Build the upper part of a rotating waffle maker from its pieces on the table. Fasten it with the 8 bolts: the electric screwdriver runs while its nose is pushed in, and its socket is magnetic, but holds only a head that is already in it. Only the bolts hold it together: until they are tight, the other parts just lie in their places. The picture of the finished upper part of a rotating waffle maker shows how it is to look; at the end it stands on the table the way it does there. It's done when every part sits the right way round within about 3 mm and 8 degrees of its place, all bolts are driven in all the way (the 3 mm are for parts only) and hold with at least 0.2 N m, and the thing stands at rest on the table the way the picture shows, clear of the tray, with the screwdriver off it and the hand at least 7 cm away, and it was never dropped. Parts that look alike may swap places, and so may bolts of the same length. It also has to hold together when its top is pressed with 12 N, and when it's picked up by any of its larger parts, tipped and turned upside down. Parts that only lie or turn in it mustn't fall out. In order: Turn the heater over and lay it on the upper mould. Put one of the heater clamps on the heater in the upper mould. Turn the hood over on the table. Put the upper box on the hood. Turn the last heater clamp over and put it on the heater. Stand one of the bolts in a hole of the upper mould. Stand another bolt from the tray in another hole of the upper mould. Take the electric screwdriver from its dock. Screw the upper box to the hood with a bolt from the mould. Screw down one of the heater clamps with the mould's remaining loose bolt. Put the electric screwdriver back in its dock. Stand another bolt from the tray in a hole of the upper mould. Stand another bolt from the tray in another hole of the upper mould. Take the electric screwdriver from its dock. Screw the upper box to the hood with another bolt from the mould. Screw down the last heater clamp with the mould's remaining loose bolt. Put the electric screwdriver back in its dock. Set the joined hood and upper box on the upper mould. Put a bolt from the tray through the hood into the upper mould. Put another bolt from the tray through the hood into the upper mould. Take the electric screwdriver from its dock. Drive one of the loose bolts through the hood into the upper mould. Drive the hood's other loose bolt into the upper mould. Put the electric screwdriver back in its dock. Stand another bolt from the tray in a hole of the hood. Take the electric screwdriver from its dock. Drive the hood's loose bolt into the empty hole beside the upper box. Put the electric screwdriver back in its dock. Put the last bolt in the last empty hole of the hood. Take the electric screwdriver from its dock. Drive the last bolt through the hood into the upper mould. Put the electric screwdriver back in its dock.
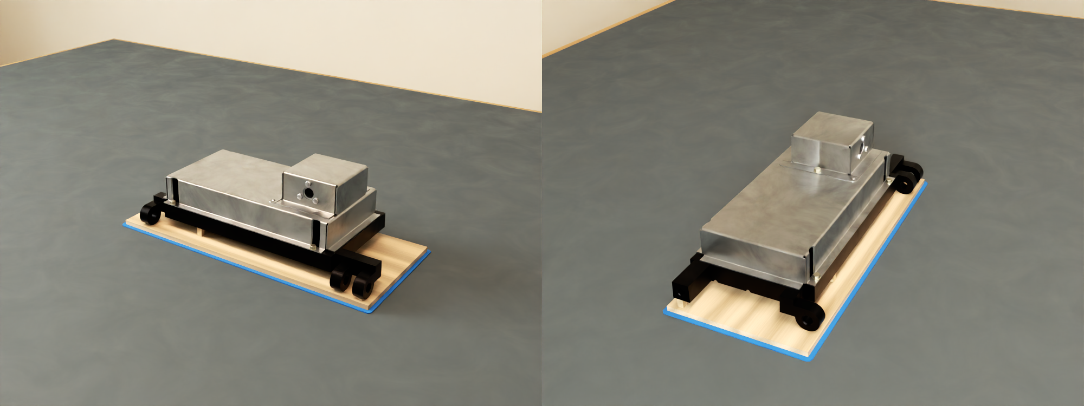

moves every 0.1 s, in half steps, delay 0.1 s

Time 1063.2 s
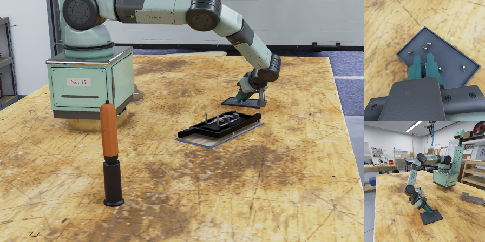C518 R551643752467563570590500543011e517553680

R500506500
R500506500
R501506498
hold
hold
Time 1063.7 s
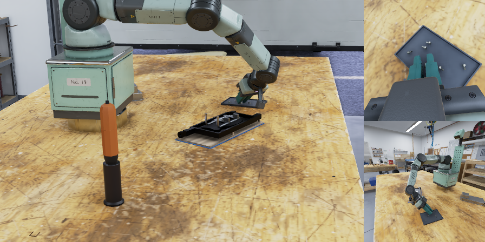C518 R552644752469563571591500541011e517554680

hold
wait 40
R497502500500502500500
hold
hold
hold
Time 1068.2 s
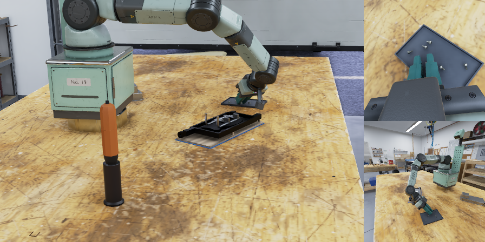C518 R551645752469563571592500540011e517553679

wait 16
R500500500500500500497
R500500500500500500506
hold
R500500500500500500497
hold
hold
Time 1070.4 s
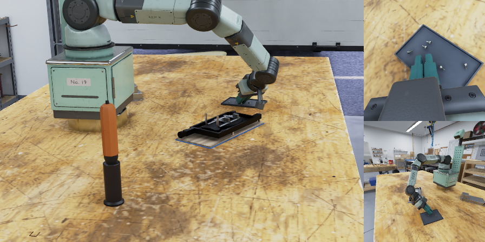C518 R551645752469563571592500540006e517553679

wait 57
R500498500
R500494500
R498486499498500499500
R498476493495500496500
R496468486490498490500
R492466475484494482500
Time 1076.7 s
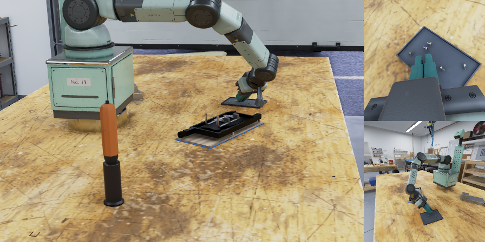C518 R551640751471567568591498541006e516546678

R488468467479492478500
R487472459475492477500
R484474453472492474500
R481478451472492474500
R481484451472492474500
